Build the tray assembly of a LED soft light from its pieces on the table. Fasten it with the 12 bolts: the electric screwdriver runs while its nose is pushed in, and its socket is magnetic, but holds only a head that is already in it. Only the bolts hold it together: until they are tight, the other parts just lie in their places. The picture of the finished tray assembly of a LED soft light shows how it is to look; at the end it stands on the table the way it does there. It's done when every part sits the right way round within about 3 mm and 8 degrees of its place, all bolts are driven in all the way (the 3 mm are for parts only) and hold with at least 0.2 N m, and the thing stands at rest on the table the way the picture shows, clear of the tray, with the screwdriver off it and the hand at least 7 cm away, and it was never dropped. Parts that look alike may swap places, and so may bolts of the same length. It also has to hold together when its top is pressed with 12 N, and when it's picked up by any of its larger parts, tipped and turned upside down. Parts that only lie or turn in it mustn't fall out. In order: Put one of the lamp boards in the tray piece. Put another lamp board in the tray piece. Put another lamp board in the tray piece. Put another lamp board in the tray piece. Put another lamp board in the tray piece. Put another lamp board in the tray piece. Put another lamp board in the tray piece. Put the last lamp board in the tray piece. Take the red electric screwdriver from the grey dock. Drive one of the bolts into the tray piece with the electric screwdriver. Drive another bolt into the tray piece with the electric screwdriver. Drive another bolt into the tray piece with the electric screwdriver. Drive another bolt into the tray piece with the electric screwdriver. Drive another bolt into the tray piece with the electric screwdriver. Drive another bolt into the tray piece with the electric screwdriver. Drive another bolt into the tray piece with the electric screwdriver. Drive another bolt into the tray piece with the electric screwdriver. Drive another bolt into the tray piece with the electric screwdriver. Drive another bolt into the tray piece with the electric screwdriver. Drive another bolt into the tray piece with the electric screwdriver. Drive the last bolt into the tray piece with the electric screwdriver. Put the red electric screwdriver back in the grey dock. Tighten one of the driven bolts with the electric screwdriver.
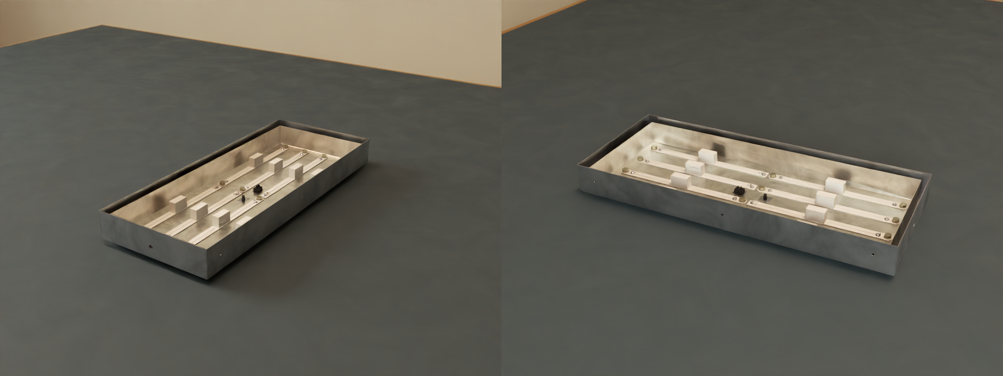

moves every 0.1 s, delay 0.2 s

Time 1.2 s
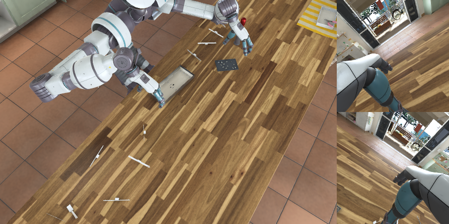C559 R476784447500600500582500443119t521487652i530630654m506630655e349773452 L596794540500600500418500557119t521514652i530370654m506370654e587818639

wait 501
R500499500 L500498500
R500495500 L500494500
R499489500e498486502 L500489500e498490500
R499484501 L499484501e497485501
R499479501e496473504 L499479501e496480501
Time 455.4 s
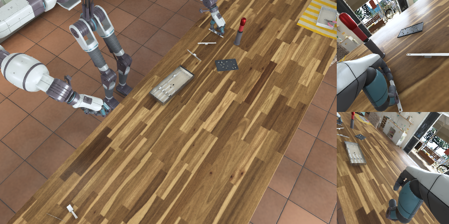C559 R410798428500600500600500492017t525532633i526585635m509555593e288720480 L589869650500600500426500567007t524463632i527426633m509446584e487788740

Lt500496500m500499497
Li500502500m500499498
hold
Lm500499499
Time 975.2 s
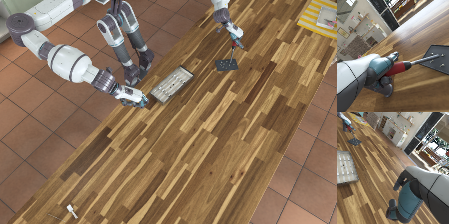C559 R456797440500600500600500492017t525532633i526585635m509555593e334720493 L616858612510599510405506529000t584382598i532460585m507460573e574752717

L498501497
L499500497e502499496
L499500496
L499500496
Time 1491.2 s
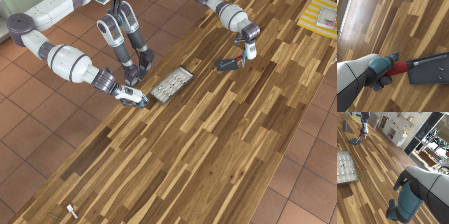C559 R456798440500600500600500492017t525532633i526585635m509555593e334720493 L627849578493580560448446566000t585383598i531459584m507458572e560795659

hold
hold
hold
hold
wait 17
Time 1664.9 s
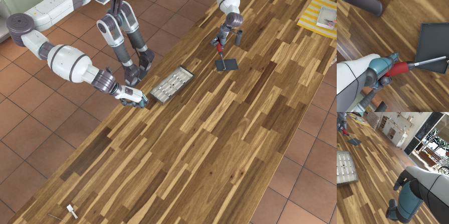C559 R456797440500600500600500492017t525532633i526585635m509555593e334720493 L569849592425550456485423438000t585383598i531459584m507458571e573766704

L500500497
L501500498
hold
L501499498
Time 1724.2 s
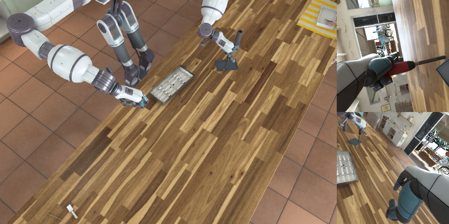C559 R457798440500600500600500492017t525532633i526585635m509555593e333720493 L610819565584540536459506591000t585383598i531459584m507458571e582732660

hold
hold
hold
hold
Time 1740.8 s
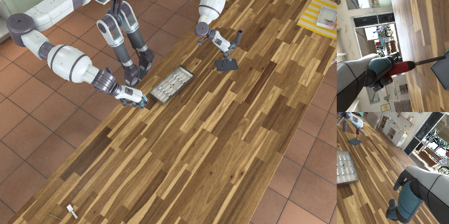C559 R456798440500600500600500492017t525532633i526585635m509555593e334720493 L605819568584541535459506591000t585383598i531459584m507458571e583732662

L507495502501488507500
L512497506502480512500e498501490
L514501511502474515500
L513503515501471517500
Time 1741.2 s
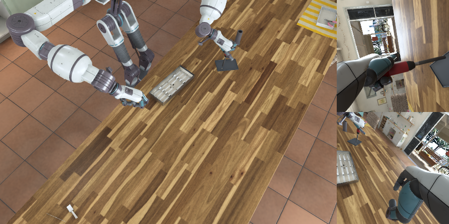C559 R456797441500600500600500492017t525532633i526585635m509555593e334720493 L607819570577545546448502585000t585383598i531459584m507458571e582733661

L510507520499470517500e499512498
L508507524497470516500
L504508528495471516500
L501510531494471515500
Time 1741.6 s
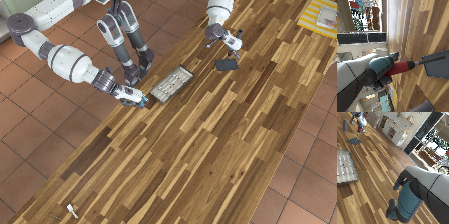C559 R456798440500600500600500492017t525532633i526585635m509555593e334720493 L610821577541558570420486558000t585383598i531459584m507458571e582736658

L497513532492471514500e501514521
L492516532491471513500
L487517530489471512500
L482520530488470511500
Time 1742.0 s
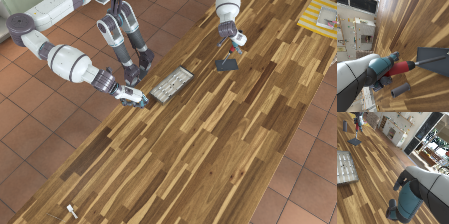C559 R456798440500600500600500492017t525532633i526585635m509555593e333720493 L608827590497569572407471523000t585383598i531459584m507458571e582742664

L477522528487470510500e497520541
L473523526486471508500
L469523521485471506500
L465525517484470505500
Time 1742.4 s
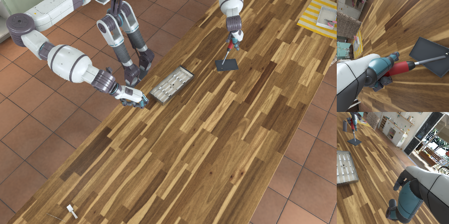C559 R457798440500600500600500492017t525532633i526585635m509555593e333720493 L598836601459576550410459490000t585383598i531459584m507458571e581750679

L464525512485472504500e489517544
L467526508487476502500
L476520503490484501500
L488513500495492500500
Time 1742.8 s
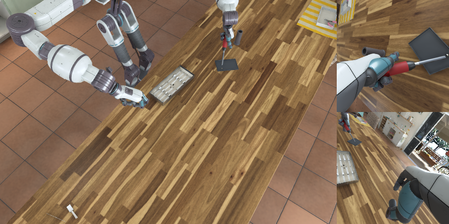C559 R456797441501600500600499492017t525532633i526585635m509555593e333720493 L583846606442580513422449465000t585383598i531459584m507458571e577759698

L498505499
hold
hold
hold
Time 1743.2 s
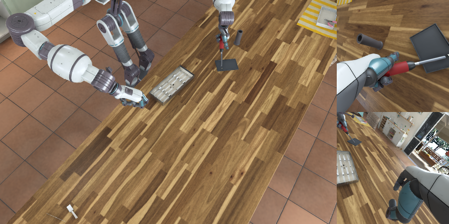C559 R456797440500600500600500492017t525532633i526585635m509555593e333720493 L578852606441580502426446460000t585383598i531459584m507458571e575762704

L500499500499500499500
hold
hold
hold
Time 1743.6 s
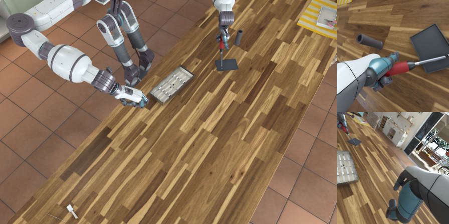C559 R456797441500600500600500492017t525532633i526585635m509555593e333720493 L578852606441581502426446460000t585383598i531459584m507458571e575762704

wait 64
L501499499
L501500498
L501502497
L501504496
L502504495
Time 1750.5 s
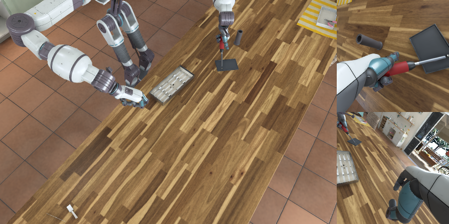C559 R456797440500600500600500492017t525532633i526585635m509555593e333720493 L579852605441581502426446460000t585383598i531459584m507458571e575762704

L501502495
L501501495
L500501496
L500501497
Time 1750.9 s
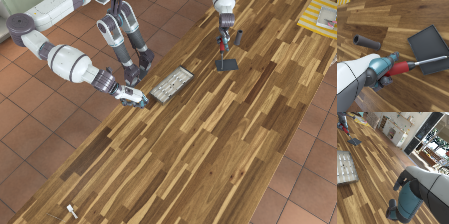C559 R457798440500600500600500492017t525532633i526585635m509555593e334720493 L579853603441581502426446460000t585383598i531459584m507458571e575763702

L500501497
L500500497
L500500497500500499500
L500499497
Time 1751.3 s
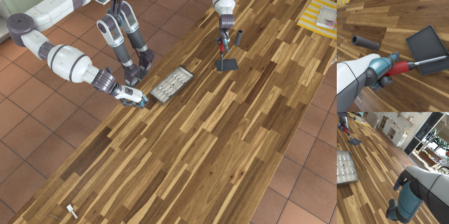C559 R456797440500600500600500492017t525532633i526585635m509555593e334720493 L579854602441581502426446460000t585383598i531459584m507458571e575764700

hold
L500499498
hold
hold
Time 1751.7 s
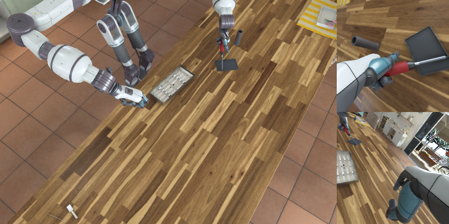C559 R456798441500600500600500492017t525532633i526585635m509555593e334720493 L579854601441581502425447460000t585383598i531459584m507458571e575764700

L500499498
L500498499
L500497499
L500495501
L500494502
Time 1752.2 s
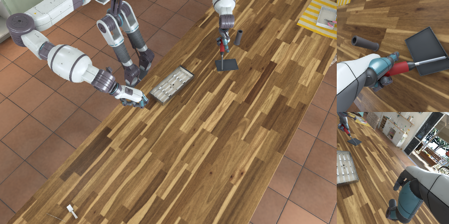C559 R456797441500600500600500492017t525532633i526585635m509555593e334720493 L579854601441581501425447460000t585383598i531459584m507458570e575764699

L500492504
L500490506
L501489507
L501491505
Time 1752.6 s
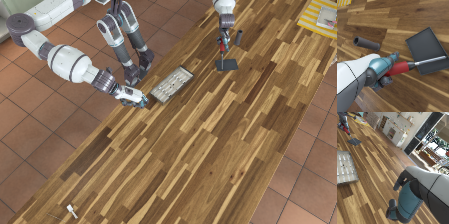C559 R456798440500600500600500492017t525532633i526585635m509555593e333720493 L579852601441581502425447460000t585383598i531459584m507458571e575763700

L500495502
hold
L500499500
hold
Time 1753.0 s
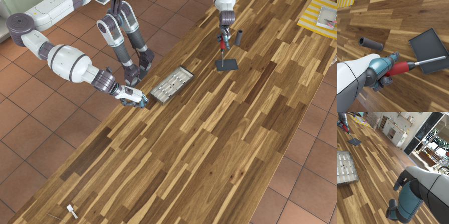C559 R456797441500600500600500492017t525532633i526585635m509555593e333720493 L579848603441581502425447460000t585383598i531459584m507458571e575762703

hold
hold
hold
hold
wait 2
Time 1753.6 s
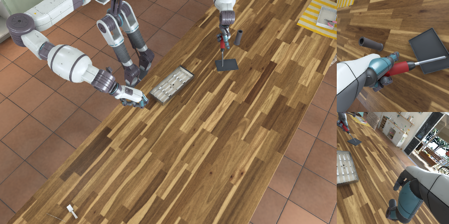C559 R456798440500600500600500492017t525532633i526585635m509555593e333720493 L579848603441581502425447460000t585383598i531459584m507458571e575762703

hold
hold
hold
hold
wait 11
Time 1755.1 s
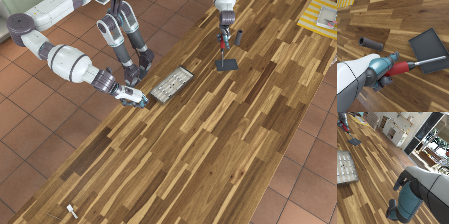C559 R456798440500600500600500492017t525532633i526585635m509555593e333720493 L579848603441581502425447460000t585383598i531459584m507458571e575762703

hold
hold
hold
hold
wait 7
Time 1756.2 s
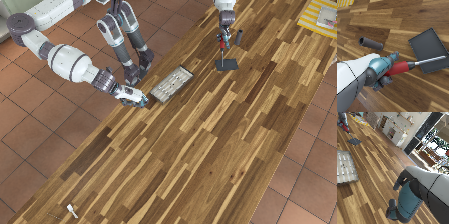C559 R456798440500600500600500492017t525532633i526585635m509555593e333720493 L579848603441581502425447460000t585383598i531459584m507458571e575762703

hold
hold
hold
hold
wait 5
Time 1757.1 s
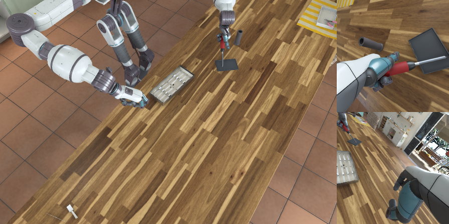C559 R456798440500600500600500492017t525532633i526585635m509555593e333720493 L579848603441581502425447460000t585383598i531459584m507458571e575762703

hold
hold
hold
hold
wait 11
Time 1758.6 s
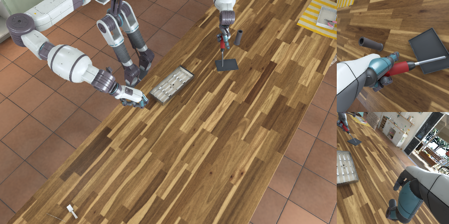C559 R456798440500600500600500492017t525532633i526585635m509555593e333720493 L579848603441581502425447460000t585383598i531459584m507458571e575762703

hold
hold
hold
hold
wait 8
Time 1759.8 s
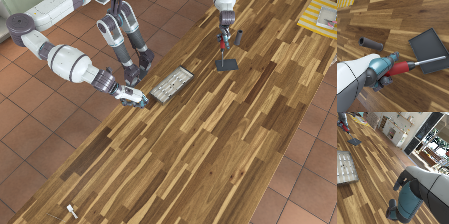C559 R456798440500600500600500492017t525532633i526585635m509555593e333720493 L579848603441581502425447460000t585383598i531459584m507458571e575762703

hold
hold
hold
hold
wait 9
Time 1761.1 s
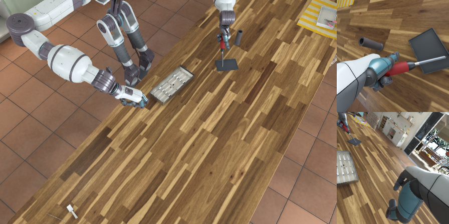C559 R456798440500600500600500492017t525532633i526585635m509555593e333720493 L579848603441581502425447460000t585383598i531459584m507458571e575762703

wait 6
L500498500
L500493500e502494500
L501486499500502500500
L504473495503510499500
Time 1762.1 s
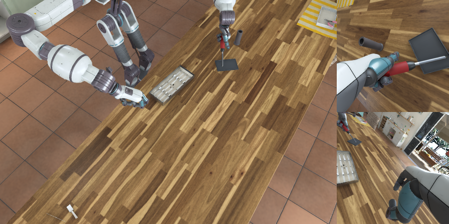C559 R456798440500600500600500492017t525532633i526585635m509555593e333720493 L579848603441581502425447460000t585383598i531459584m507458571e575762703

L508463491507519499500
L512461485510526498500
L515467481512530497500e511478458
L516472476512532495500
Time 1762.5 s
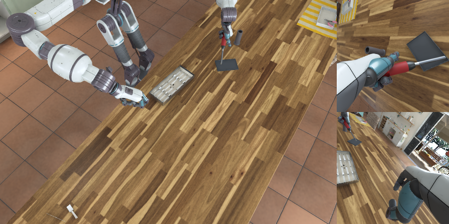C559 R456797441500600500600500492017t525532633i526585635m509555593e333720493 L582836602444581518419450471000t585383598i531459584m507458571e578757699

L516474472511533494500
L512477468511533492500e505479453
L508478465510533491500
L503480462508532489500
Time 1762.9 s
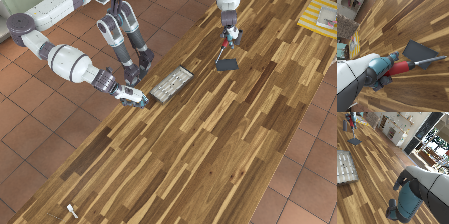C559 R457798440500600500600500492017t525532633i526585635m509555593e334720493 L589825593465578552410457502000t585383598i531459584m507458570e581749681

L498482461507532489500e499480463
L491484461505532488500
L487485461504532487500
L481488462503532487500e497483474
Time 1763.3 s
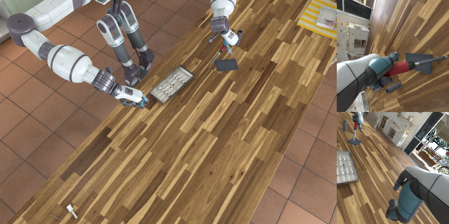C559 R456798440500600500600500492017t525532633i526585635m509555593e334720493 L592817579505572570414468539000t585383598i531459584m507458570e582740663

L477488463501532487500
L472488464499532488500
L469490467498532488500e497486486
L467491471497532488500
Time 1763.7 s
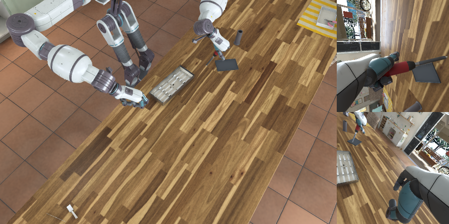C559 R456798440500600500600500492017t525532633i526585635m509555593e334720493 L586812562548563560435480573000t585383598i531459584m507458570e581733651

L464492474496532488500
L462495479494532489500e500491499
L461497482493532489500
L459499486492532490500
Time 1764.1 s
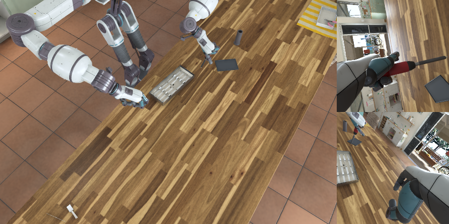C559 R456798440500600500600500492017t525532633i526585635m509555593e334720493 L573808549580553528472491596000t585383598i531459584m507458570e580728646

L456503489492531492500e502501509
L457512490493526494500
L463522491494518497500e498517494
L477530495497510499500
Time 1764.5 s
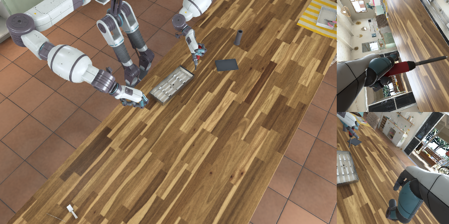C559 R457797441500600500600500492017t525532633i526585635m509555593e334720493 L557807541590540485515503599000t585383598i531459584m507457570e580727647

L492527498
L500521501
L501512501e500515507
L500504501
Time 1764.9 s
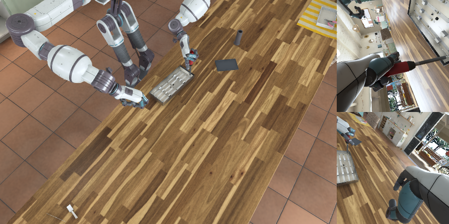C559 R456798440500600500600500492017t525532633i526585635m509555593e333720493 L549818538589537473527506596000t585383598i531459584m507457570e579735644

L500501501
hold
L500500500500500502500
hold
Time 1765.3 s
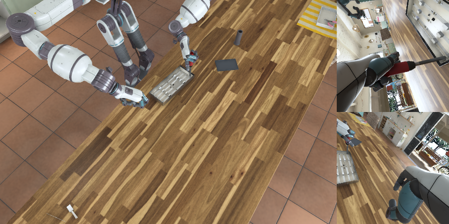C559 R456797441500600500600500492017t525532633i526585635m509555593e333720493 L549820538589537473527506596000t585383598i531459584m507457570e579739646

hold
hold
hold
hold
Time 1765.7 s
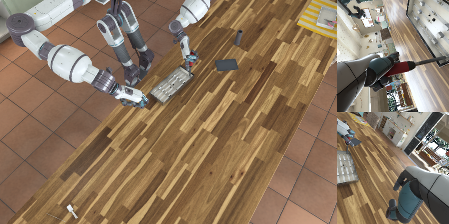C559 R456798440500600500600500492017t525532633i526585635m509555593e334720493 L549820538588538473527506596000t585383598i531459584m507457570e579739646

hold
hold
hold
hold
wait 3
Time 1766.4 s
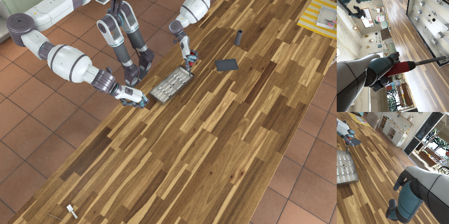C559 R456798440500600500600500492017t525532633i526585635m509555593e334720493 L549820538588538473527506596000t585383598i531459584m507457570e579739646

hold
hold
hold
hold
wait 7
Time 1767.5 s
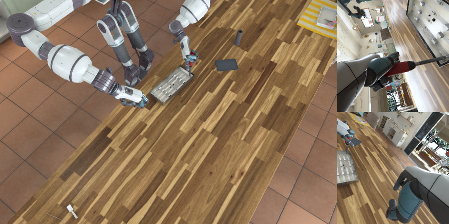C559 R456798440500600500600500492017t525532633i526585635m509555593e334720493 L549820538588538473527506596000t585383598i531459584m507457570e579739646

hold
hold
hold
hold
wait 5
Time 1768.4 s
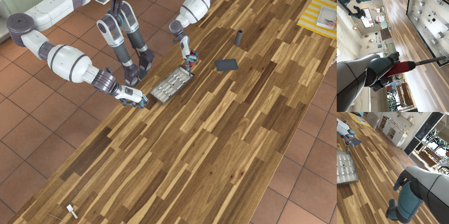C559 R456798440500600500600500492017t525532633i526585635m509555593e334720493 L549820538588538473527506596000t585383598i531459584m507457570e579739646

hold
hold
hold
hold
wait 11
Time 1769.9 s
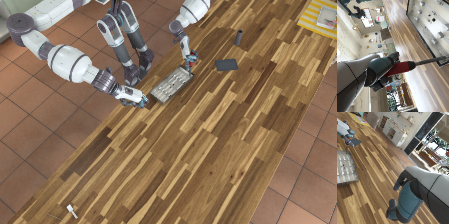C559 R456798440500600500600500492017t525532633i526585635m509555593e334720493 L549820538588538473527506596000t585383598i531459584m507457570e579739646

hold
hold
hold
hold
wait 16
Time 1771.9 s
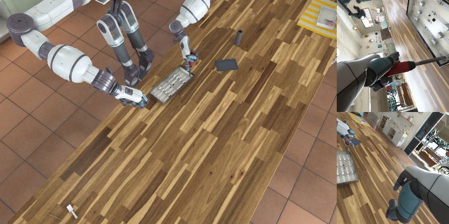C559 R456798440500600500600500492017t525532633i526585635m509555593e334720493 L549820538588538473527506596000t585383598i531459584m507457570e579739646

hold
hold
hold
hold
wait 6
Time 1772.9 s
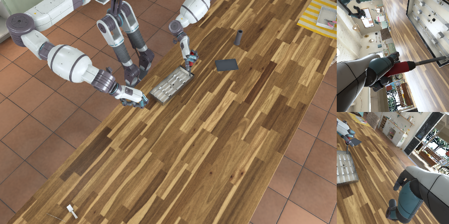C559 R456798440500600500600500492017t525532633i526585635m509555593e334720493 L549820538588538473527506596000t585383598i531459584m507457570e579739646

hold
hold
hold
hold
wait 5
